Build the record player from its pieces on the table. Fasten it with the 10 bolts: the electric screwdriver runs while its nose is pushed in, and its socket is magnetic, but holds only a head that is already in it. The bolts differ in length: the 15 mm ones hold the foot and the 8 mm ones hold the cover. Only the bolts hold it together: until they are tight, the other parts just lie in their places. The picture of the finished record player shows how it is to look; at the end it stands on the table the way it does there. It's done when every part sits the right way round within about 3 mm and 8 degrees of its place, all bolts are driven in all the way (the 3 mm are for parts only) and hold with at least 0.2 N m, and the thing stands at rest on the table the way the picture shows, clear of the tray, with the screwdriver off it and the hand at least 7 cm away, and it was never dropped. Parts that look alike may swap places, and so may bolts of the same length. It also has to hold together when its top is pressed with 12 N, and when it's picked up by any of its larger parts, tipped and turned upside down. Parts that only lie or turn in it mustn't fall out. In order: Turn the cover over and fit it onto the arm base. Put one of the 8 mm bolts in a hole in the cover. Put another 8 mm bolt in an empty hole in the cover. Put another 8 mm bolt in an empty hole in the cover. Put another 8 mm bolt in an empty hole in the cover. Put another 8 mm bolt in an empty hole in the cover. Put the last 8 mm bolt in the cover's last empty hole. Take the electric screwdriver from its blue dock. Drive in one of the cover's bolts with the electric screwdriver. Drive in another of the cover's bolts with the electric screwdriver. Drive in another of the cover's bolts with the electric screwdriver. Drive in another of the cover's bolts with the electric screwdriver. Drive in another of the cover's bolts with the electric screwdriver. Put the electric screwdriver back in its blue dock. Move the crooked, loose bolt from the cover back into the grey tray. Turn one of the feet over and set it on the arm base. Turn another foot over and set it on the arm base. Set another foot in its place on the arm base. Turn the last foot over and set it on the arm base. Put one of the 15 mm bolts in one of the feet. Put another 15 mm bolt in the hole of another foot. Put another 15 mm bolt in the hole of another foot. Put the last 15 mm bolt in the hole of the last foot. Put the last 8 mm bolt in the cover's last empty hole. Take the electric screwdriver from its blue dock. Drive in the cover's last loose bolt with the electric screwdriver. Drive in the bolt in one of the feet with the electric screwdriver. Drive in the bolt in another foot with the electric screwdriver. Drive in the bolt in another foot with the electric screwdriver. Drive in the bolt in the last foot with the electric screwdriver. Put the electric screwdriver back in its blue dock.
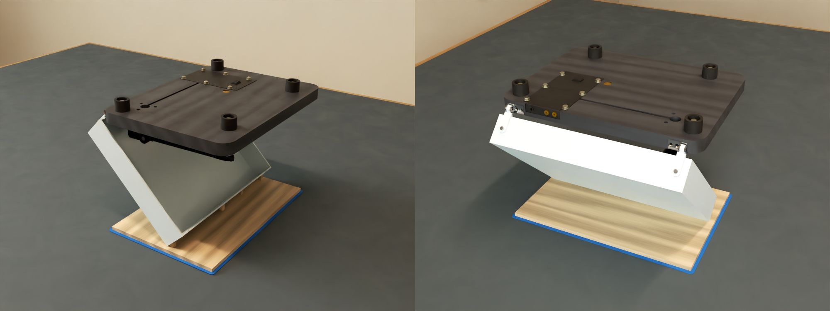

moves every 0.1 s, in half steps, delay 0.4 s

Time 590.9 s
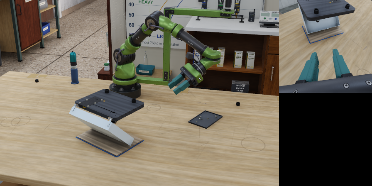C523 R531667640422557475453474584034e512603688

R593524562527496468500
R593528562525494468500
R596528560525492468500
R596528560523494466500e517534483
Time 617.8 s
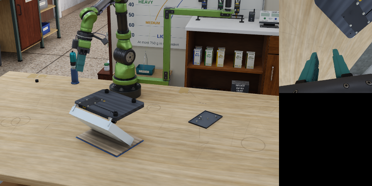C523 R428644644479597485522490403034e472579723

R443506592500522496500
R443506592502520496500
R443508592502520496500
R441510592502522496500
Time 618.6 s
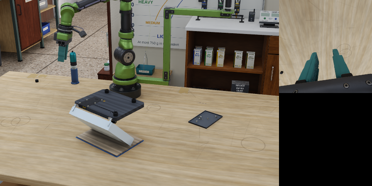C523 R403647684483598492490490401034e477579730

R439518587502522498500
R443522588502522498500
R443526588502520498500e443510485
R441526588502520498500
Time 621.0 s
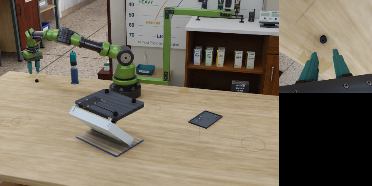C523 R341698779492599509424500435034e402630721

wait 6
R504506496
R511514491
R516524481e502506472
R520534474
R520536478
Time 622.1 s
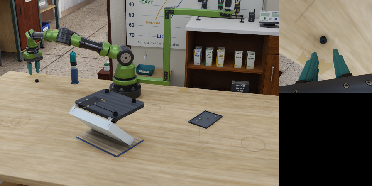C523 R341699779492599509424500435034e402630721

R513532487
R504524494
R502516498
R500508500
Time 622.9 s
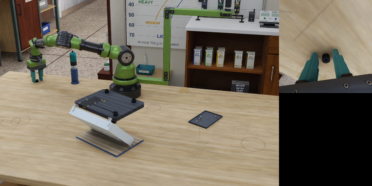C523 R346709774492599509424500435034e403632714

hold
hold
hold
hold
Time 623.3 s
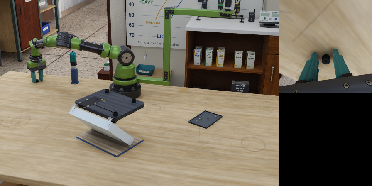C523 R346710774492599509424500435034e402632714

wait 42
R500492498
R502482498
R504464494
R507446489498502500500
R511428485498504502500
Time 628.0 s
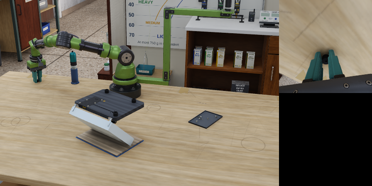C523 R346710774492599509424500435017e402632714

R515416483e526454482
R518408479498502502500
R520408478498504502500
R522406476496504504500
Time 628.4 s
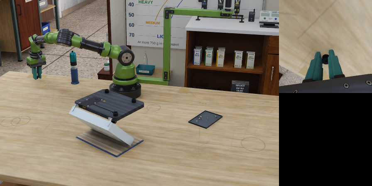C523 R347702772492599509424499436017e404628713

R522406474496504502500e537454485
R522404476498504502500
R522406476498504502500
R520418479498504502500
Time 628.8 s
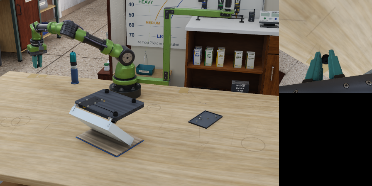C523 R351683768490599508422497438017e411617709

R518432481498504502500
R513452485498502502500
R507470491
R500486494
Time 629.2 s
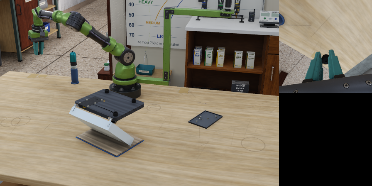C523 R356662763487599506420494440017e420606706

hold
hold
hold
hold
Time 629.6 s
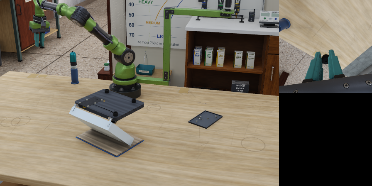C523 R359651759486599505419492441017e425601706

hold
R500500498
R503502490498498500500
R504506476496492498500
R505512460494488496500
R510518445494482494500
R516522427493474491500e531482488
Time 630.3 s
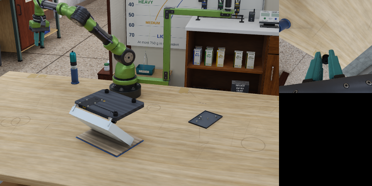C523 R359651759486599505419492441017e426601706

R523524414489468489500
R530524406487462487500e536476497
R536526401487458483500
R542524399487454481500e528482502
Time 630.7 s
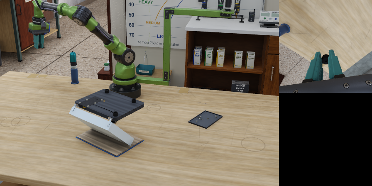C523 R360653751489599501425492435017e428600704

R550522398488448477500
R558520396490440473500
R571518393493430465500
R579514396497420460500
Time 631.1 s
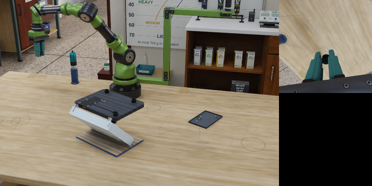C523 R366659731500600491444492417017e436595702

R580508404501416458500
R575504418507418460500
R568502431513420463500e506524450
R563498441519420467500e517528439
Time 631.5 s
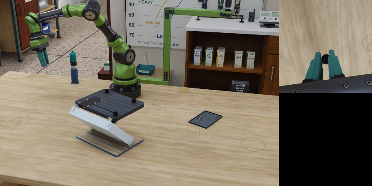C523 R379663708525596489484493401017e440593701

R558496446522416472500e531526438
R554492452526412476500e545522439
R546490455528412482500e561518443
R537490461527416488500e570512451
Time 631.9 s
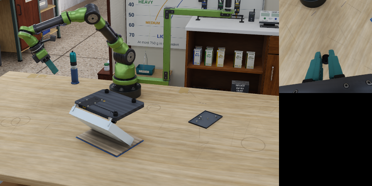C523 R395664690550585518543494410017e440597693

R531490466527420494500e577506464
R527488466524422498500
R523486464522422502500e585492491
R521486460522420504500
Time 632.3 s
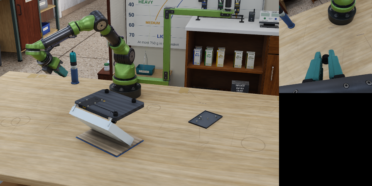C523 R407663679537568563588495453017e450601680

R524484454521420508500
R526482448517418509500e574474532
R529482442515416513500
R535482437513416515500
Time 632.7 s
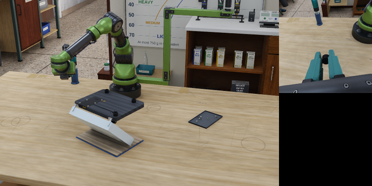C523 R413660672493554584599497511017e467601675

R546480429511414515500
R558478422507412517500
R571478419503414518500
R578480424501420516500e510474555
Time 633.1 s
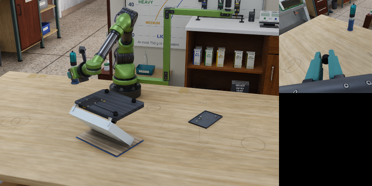C523 R418656661440540569575498566017e483596681

R584482432501428514500
R583484442499436512500
R582486450497444510500
R577490460495452508500
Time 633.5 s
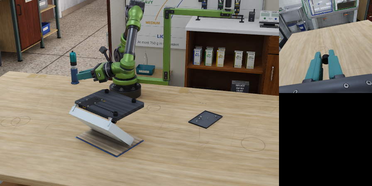C523 R430652644405527519519499598017e491589695

R571492470496460506500
R560492477498468506500
R547494484498476504500
R533496491498482502500
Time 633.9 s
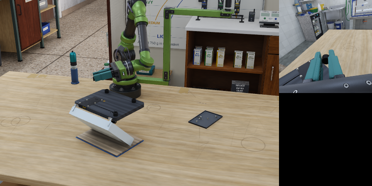C523 R448648631406518471470499595017e492585704

R516498495498490502500
R504500498
R500500500500500500500
hold
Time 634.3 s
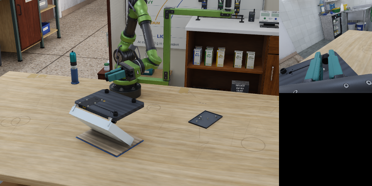C523 R462647626416513448447500585017e492584707

hold
hold
R500508500e497502492
R498522500
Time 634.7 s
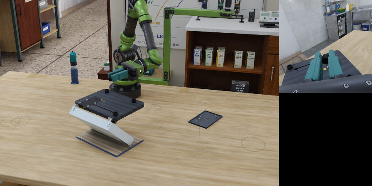C523 R464647625418512444443500582017e492584708

R498542500e509512469
R500564500
R500570502
R502558500
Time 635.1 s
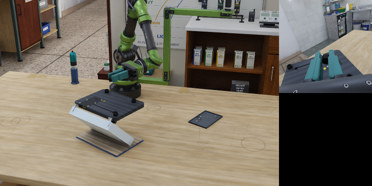C523 R464648625418512444444500583017e492584708

R500540500
R500522500
R500510500
hold
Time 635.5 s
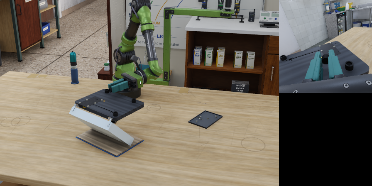C523 R464661625418512444444500583017e496588699

R500502500502500500514
R500502500502500500509
hold
hold
hold
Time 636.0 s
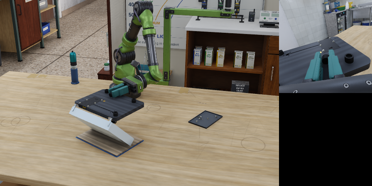C523 R464664625418512444444500583017e499591695

hold
hold
hold
hold
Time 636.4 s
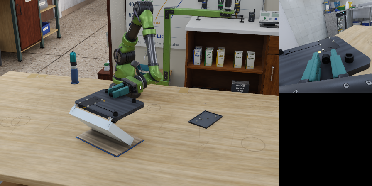C523 R464665625418512444444500583026e499591695

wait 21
R500500498502500496500
R500500498505500490500
R498498498512500481500
R498500498520500472500
R496500498527500464500
R496500498530500456500
R496500498532500450500
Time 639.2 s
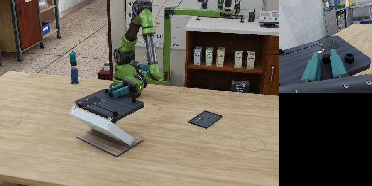C523 R464665625418516444444500583026e497590696

R498500500534500451500
R498502500534500451500
R498504500534500451500
R498506500534500451500
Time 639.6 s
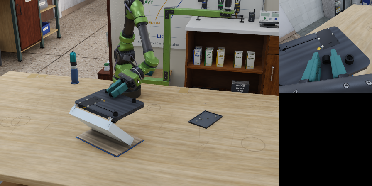C523 R463665625426546450444500583026e487584705

R498506500534500451500
R500508500534500451500
R502510502532498452500
R504508500527498460500
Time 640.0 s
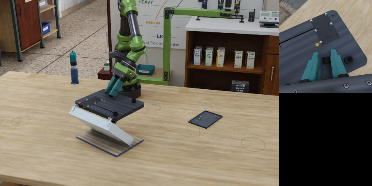C523 R462665624450580466444500583026e480581710

R504508500521498468500
R504506500514500479500
R500504500507500489500
R500502500
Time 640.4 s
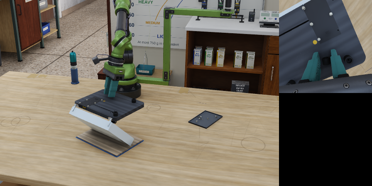C523 R462666624483598489444500583026e475583704

R500502500500500500473
hold
hold
hold
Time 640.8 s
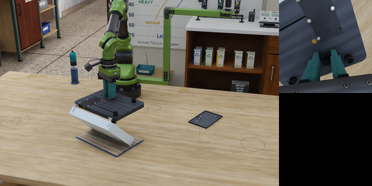C523 R463667624500600499444500583026e473585698

hold
hold
hold
hold
